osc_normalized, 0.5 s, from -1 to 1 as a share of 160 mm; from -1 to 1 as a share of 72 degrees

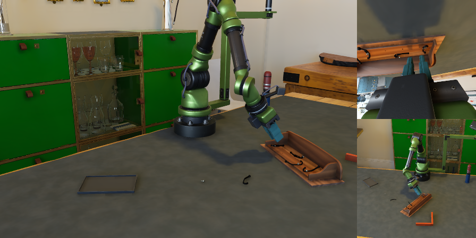R 355 23 65, 23 55 -81, -92 39 0, 17. Camera 920 -933 443, -71 65 -29, 68 74 0

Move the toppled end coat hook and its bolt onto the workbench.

[-0.041, 0.197, -0.093, -0.015, 0.007, -0.095, 0.69]
